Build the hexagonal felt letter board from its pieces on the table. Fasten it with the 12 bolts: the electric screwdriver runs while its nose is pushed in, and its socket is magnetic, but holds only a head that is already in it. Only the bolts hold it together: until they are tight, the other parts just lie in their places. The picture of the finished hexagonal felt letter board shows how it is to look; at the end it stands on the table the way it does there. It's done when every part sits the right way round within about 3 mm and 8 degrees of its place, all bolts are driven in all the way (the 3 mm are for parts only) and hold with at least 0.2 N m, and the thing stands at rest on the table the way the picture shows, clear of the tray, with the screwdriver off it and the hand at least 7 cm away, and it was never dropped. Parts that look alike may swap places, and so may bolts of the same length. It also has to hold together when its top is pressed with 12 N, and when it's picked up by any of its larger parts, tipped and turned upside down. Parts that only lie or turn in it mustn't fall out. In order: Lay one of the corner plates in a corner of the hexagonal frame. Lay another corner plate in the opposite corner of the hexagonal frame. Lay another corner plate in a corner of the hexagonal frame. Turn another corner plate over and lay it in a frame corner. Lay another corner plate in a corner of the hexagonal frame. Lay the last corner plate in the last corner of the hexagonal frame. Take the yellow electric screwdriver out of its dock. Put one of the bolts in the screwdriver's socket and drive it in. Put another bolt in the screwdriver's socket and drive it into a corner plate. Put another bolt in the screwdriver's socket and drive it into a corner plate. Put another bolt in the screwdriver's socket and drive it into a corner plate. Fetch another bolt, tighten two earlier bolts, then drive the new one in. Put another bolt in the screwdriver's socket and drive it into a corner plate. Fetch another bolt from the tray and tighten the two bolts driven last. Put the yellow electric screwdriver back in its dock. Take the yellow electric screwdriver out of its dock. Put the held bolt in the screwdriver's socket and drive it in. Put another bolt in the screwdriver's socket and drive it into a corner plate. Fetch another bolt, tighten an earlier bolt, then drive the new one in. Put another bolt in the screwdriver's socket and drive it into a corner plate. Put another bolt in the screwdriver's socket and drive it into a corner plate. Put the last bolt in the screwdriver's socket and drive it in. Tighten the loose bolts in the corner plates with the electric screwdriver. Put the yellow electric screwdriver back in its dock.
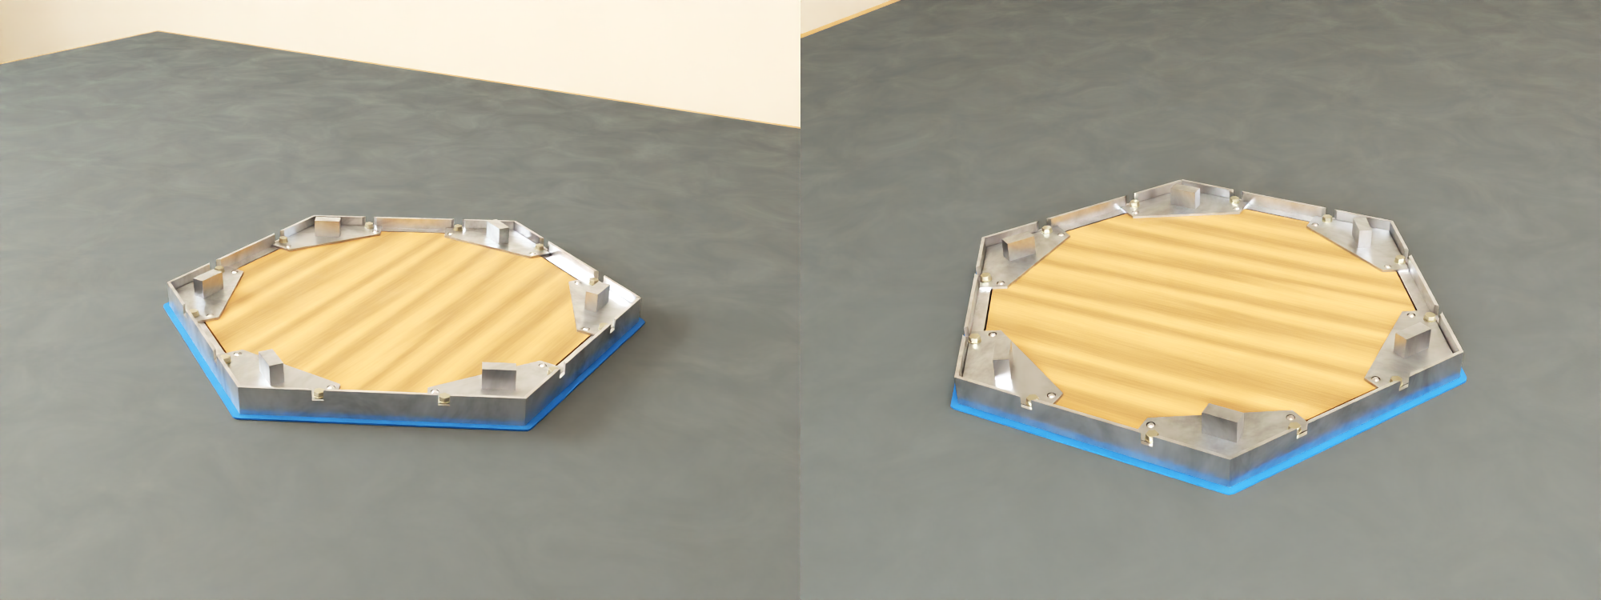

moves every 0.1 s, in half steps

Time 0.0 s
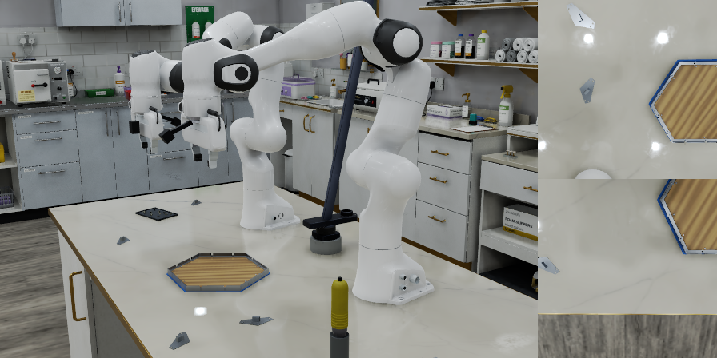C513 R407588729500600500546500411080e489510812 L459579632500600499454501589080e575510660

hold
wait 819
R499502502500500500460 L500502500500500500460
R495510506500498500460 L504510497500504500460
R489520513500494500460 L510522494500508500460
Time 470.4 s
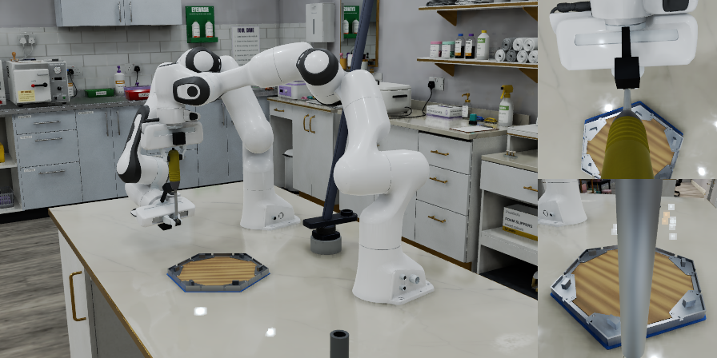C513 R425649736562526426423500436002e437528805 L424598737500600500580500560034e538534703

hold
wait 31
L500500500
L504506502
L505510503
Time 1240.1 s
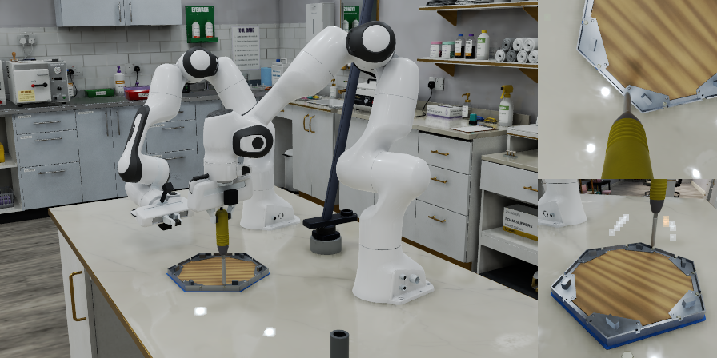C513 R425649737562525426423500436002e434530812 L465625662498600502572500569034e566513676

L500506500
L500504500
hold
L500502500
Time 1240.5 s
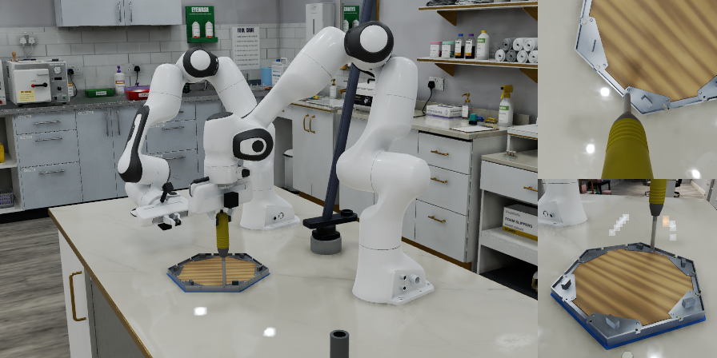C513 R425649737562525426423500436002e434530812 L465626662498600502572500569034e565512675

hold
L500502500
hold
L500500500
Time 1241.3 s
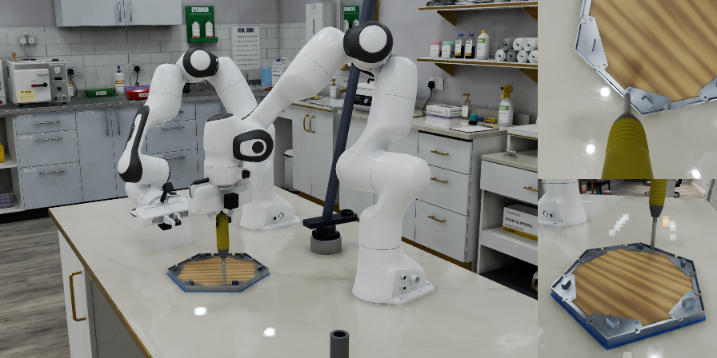C513 R425649737562525426423500436002e434530812 L465627662498600502572500569034e565512675

hold
hold
hold
hold
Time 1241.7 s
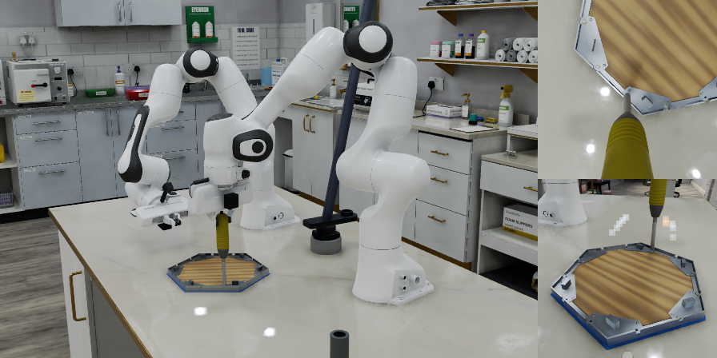C513 R425649737562525426423500436002e434530812 L465627662498600502572500569034e565512675

hold
hold
hold
hold
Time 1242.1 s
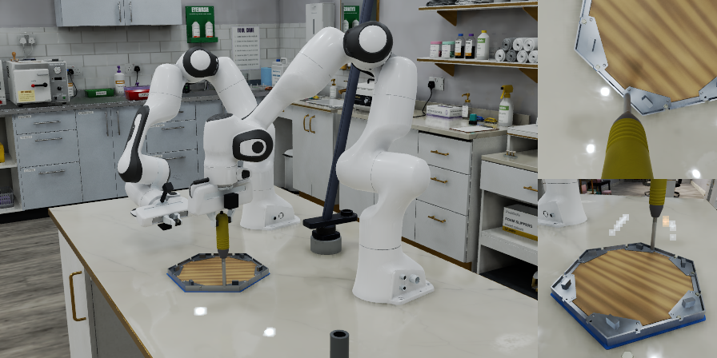C513 R425649737562525426423500436002e434530812 L465627662498600502572500569034e565512675

hold
hold
hold
hold
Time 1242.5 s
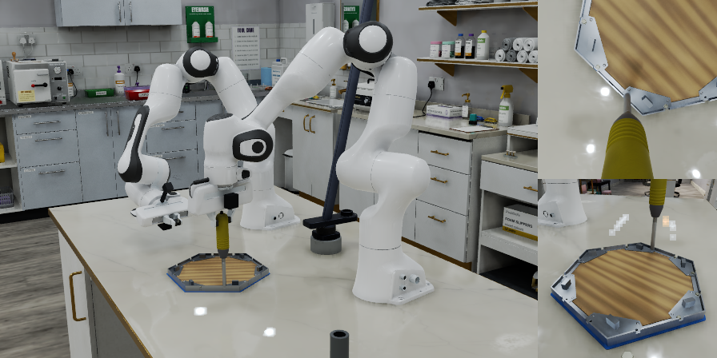C513 R425649737562525426423500436002e434530812 L465627662498600502572500569034e565512675

hold
hold
hold
hold
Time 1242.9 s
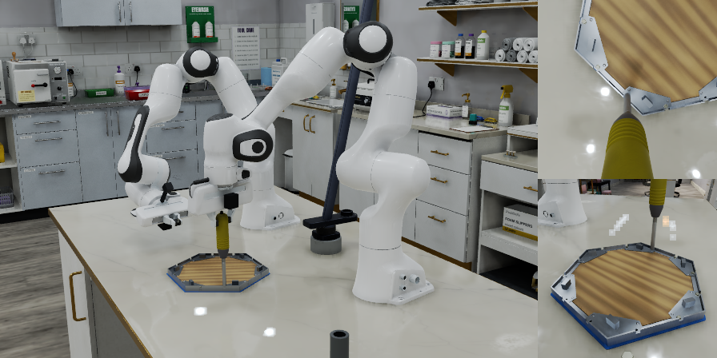C513 R425649737562525426423500436002e434530812 L465627662498600502572500569034e565512675

hold
hold
hold
hold
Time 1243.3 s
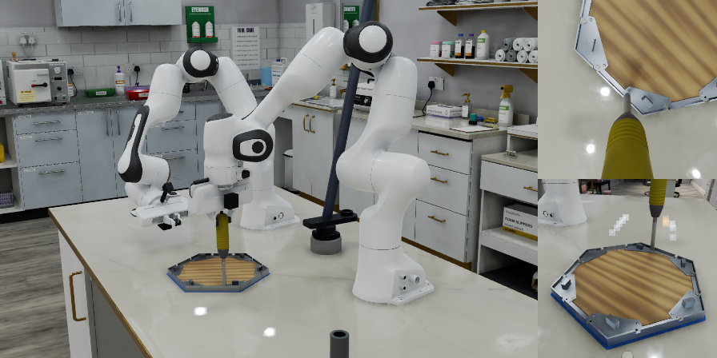C513 R425649737562525426423500436002e434530812 L465627662498600502572500569034e565512675

hold
hold
hold
hold
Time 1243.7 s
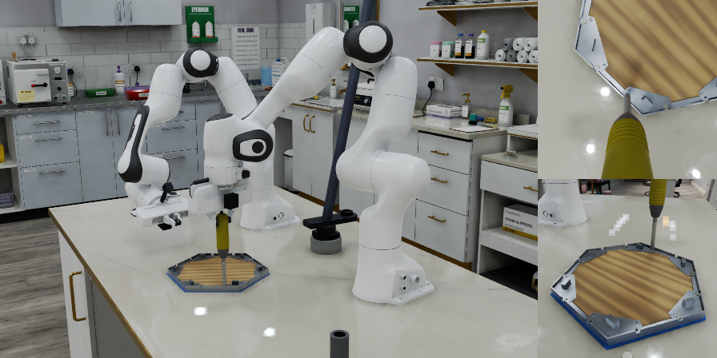C513 R425649737562525426423500436002e434530812 L465627662498600502572500569034e565512675

hold
L500502500
L500506500
L500510500
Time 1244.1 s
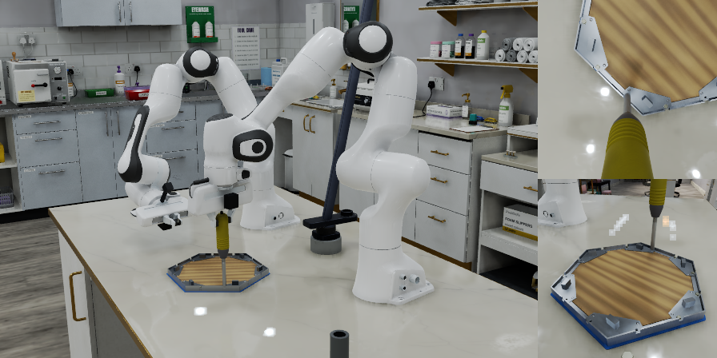C513 R425649737562525426423500436002e434530812 L465627662498600502572500569034e565512674

L499512502
hold
L500502500
L502498501
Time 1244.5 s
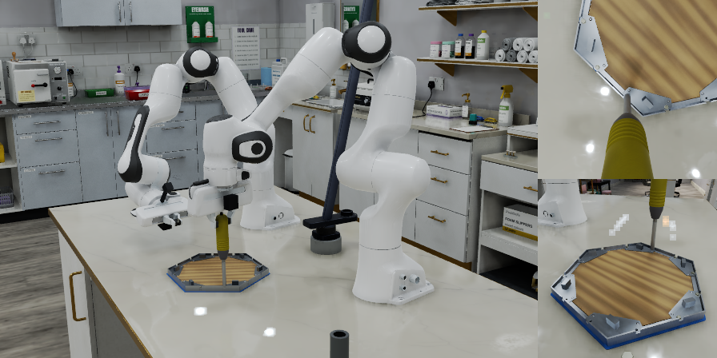C513 R425649737562525426423500436002e434530812 L465628662498600502572500569034e564512674

L502496501
hold
L500500500
hold
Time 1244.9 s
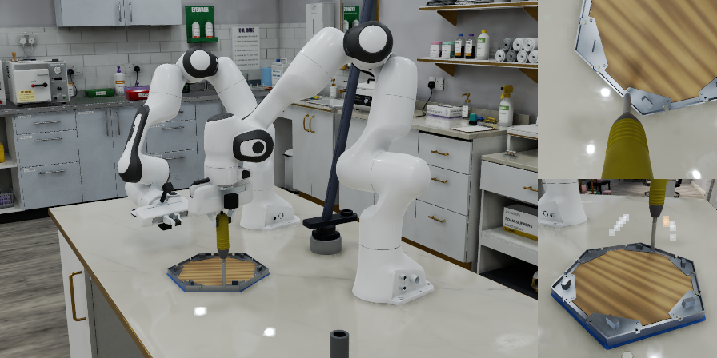C513 R425649737562525425423500436002e434530812 L465627662497600502572500569034e565512675

hold
hold
hold
hold
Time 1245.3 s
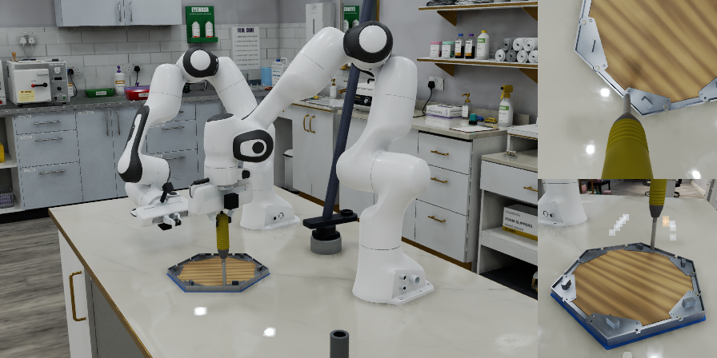C513 R425649737562525426423500436002e434530812 L465627662497600502572500569034e565512674

hold
hold
hold
hold
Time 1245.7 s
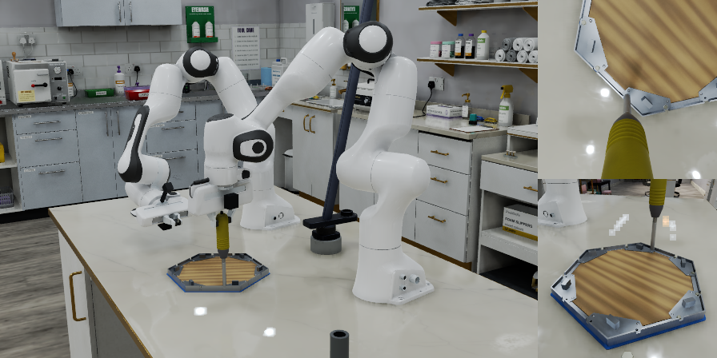C513 R425649737562525426423500436002e434530812 L465627662497600502572500569034e565512674

hold
hold
hold
hold
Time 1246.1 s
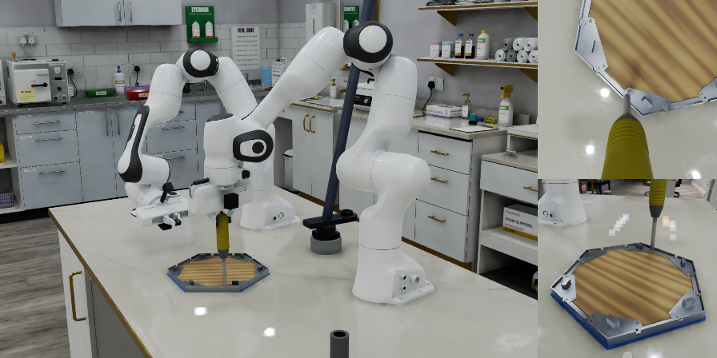C513 R425649737562525426423500436002e434530812 L465627662497600503572500569034e565512674

hold
hold
hold
hold
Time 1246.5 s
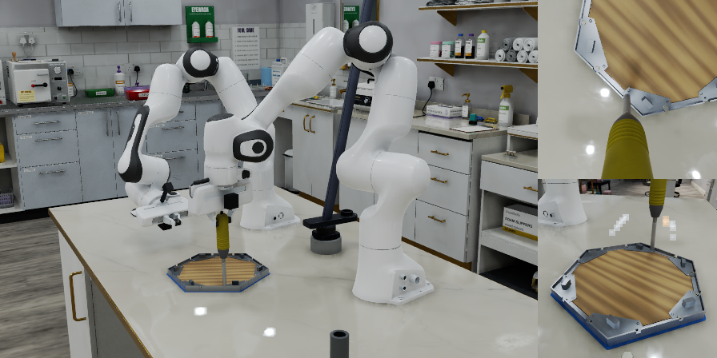C513 R425649737562525426423500436002e434530812 L465627662497600503572500569034e565512674

hold
hold
hold
hold
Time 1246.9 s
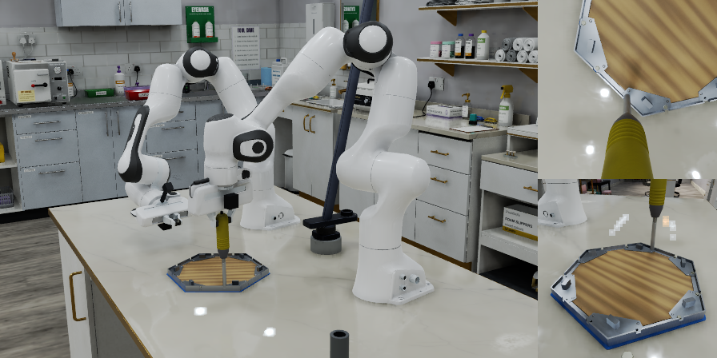C513 R425649737562525426423500436002e434530812 L465627662497600503572500569034e565512674

L500504500
L500510500
L500510500
L500500500
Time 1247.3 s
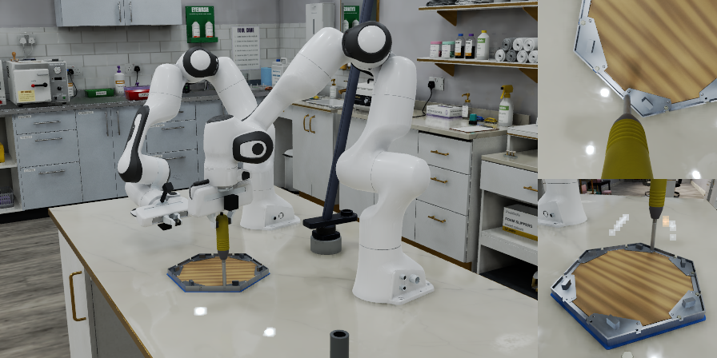C513 R425649737562525426423500436002e434530812 L465628662497600502572500569034e564512674

L500496500
L500498500
hold
L500500500
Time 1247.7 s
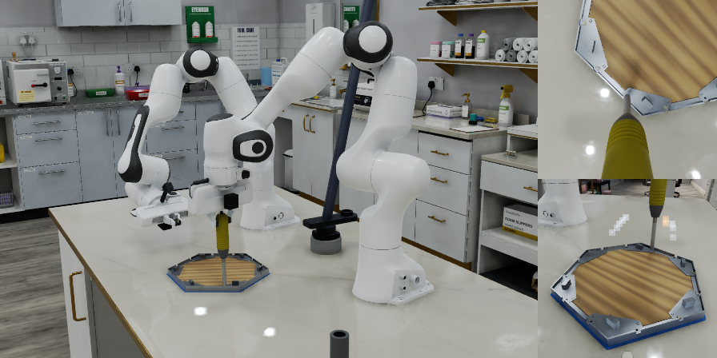C513 R425649737562525425423500436002e434530812 L465627662498600503572500569034e565512674

hold
hold
hold
hold
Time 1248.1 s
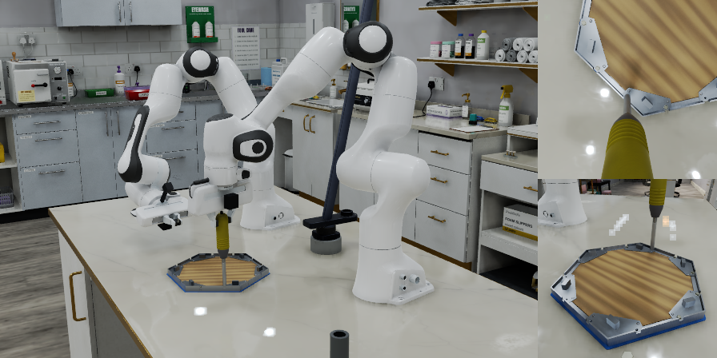C513 R425649737562525426423500436002e434530812 L465627662497600503572500569034e565512674

hold
L500500500
hold
hold
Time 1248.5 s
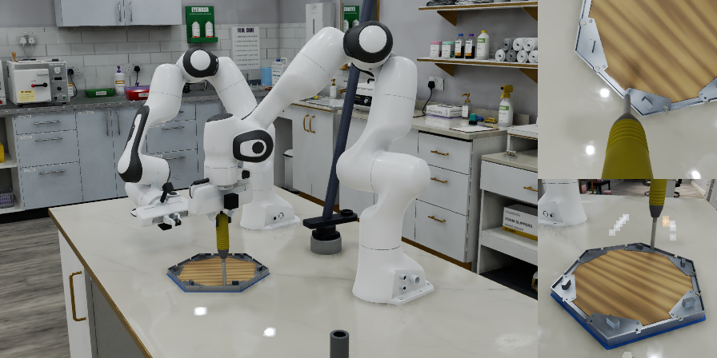C513 R425649737562525426423500436002e434530812 L465627662497600503572500569034e565512674

hold
hold
hold
hold
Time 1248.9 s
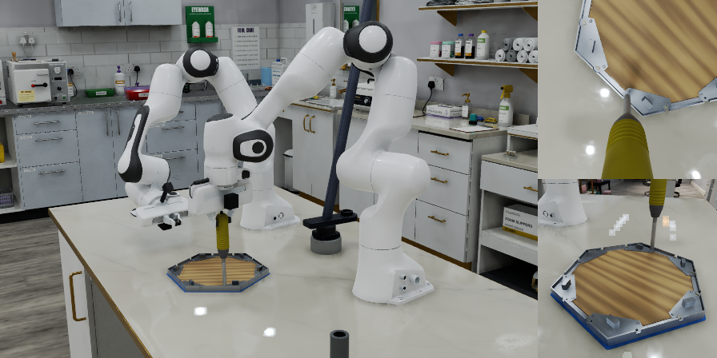C513 R425649737562525426423500436002e434530812 L465627662497600503572500569034e565512674

hold
hold
hold
hold
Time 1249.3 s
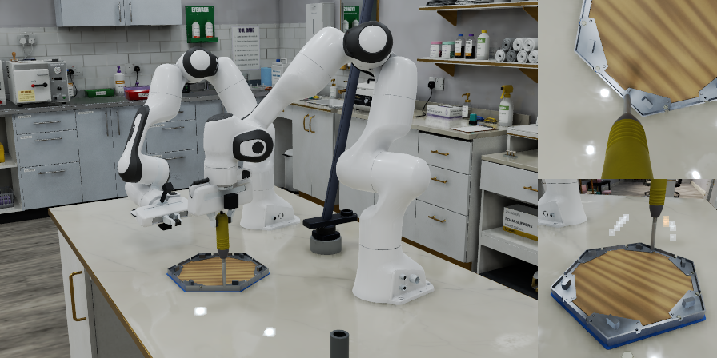C513 R425649737562525426423500436002e434530812 L465627662497600503572500569034e565512674

hold
hold
hold
hold
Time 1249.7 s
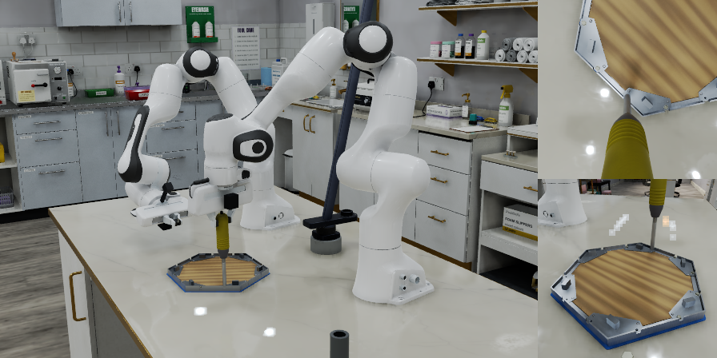C513 R425649737562525426423500436002e434530812 L465627662497600503572500569034e565512674

hold
hold
L500504500
L500512500
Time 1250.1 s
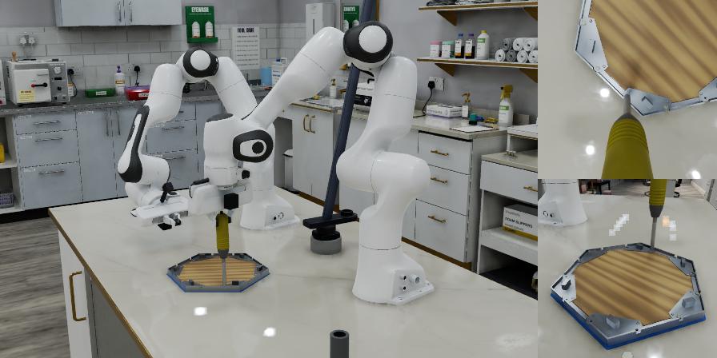C513 R425649737562525426423500436002e434530812 L465627662497600503572500569034e565512674

L500510500
L500500500
L502494501
hold
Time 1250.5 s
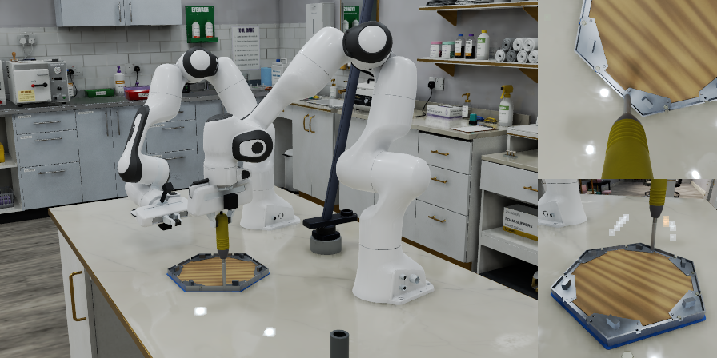C513 R425649737562525426423500436002e434530812 L465627662498600503572500569034e565512674

L500500500
hold
hold
hold
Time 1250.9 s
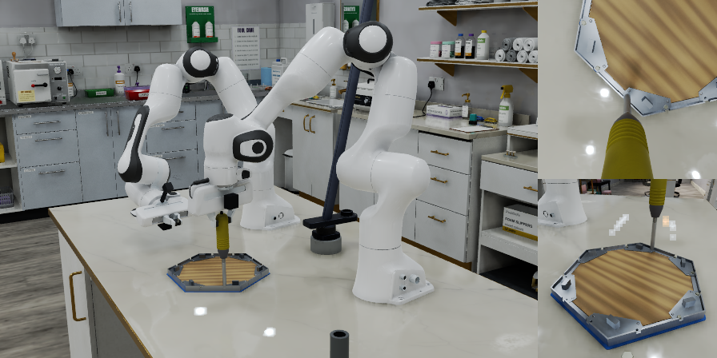C513 R425649737562525426423500436002e434530812 L465627662498600503572500569034e565512674

hold
hold
hold
hold
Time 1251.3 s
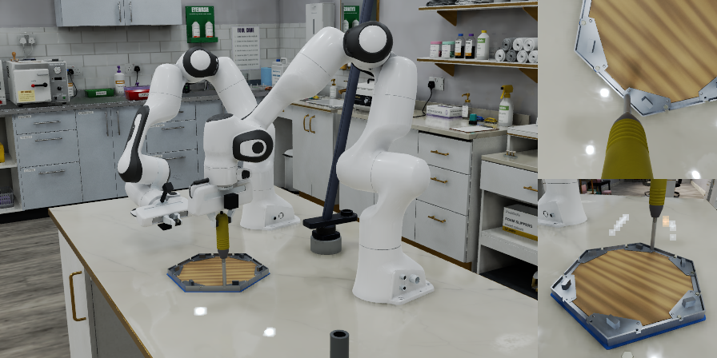C513 R425649737562525426423500436002e434530812 L465627662498600503572500569034e565512674

hold
hold
hold
hold
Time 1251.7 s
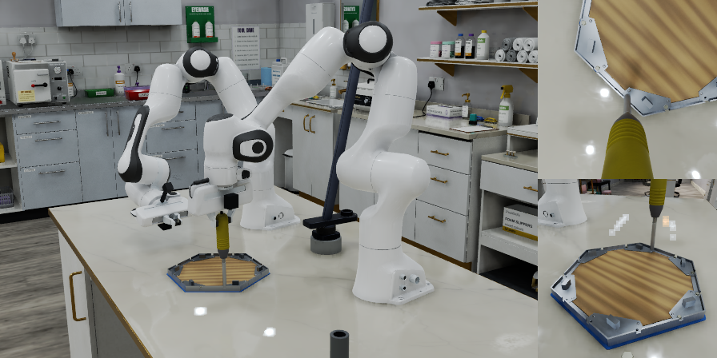C513 R425649737562525426423500436002e434530812 L465627662498600503572500569034e565512674

hold
hold
L500500500
hold
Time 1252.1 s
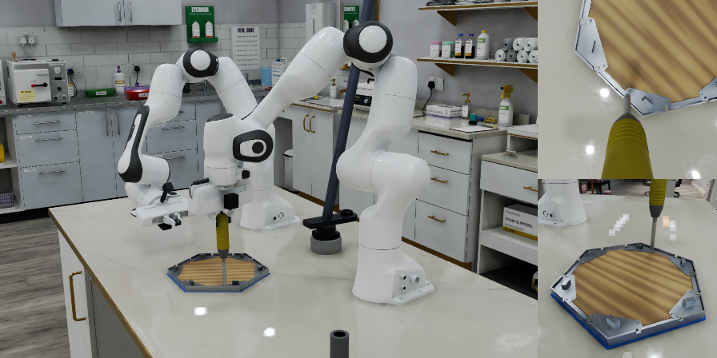C513 R425649737562525426423500436002e434530812 L465627662498600503572500569034e565512674

hold
hold
hold
hold
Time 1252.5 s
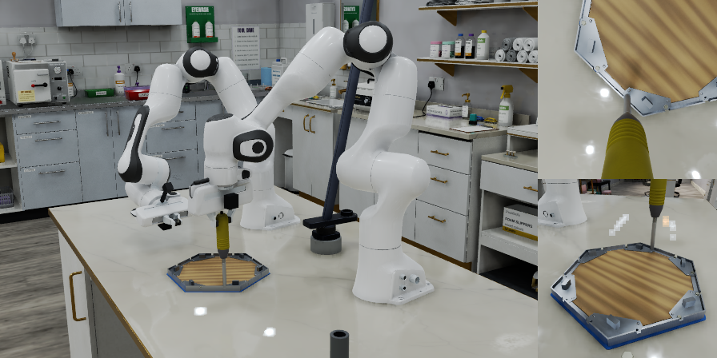C513 R425649737562525426423500436002e434530812 L465627662498600503572500569034e565512674

hold
hold
hold
hold
